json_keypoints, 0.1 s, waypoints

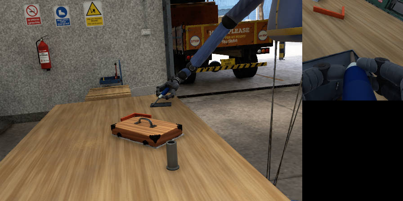R 782 -535 814, 59 66 -46, 80 -54 26, 16, tips 0 -21 157, 15 15 158, -15 22 159. Base. Camera 542 1303 1222, 16 -96 -23, -99 -15 -8
{"arm": {"points": [711.3, -614.4, 868.7, 767.9, -525.0, 809.2, 797.1, -544.5, 818.7], "thumb": [0.0, -20.8, 157.1], "index": [15.2, 14.8, 158.4], "middle": [-15.2, 21.5, 158.9]}, "base": [0.0, 0.0, 0.000]}

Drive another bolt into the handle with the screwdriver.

{"arm": {"points": [712.5, -613.6, 870.0, 774.3, -528.5, 811.1, 792.3, -540.5, 816.9], "thumb": [0.0, -8.3, 151.0], "index": [15.2, 10.5, 156.2], "middle": [-15.2, 4.0, 149.3]}, "base": [0.1, 0.0, 0.001]}
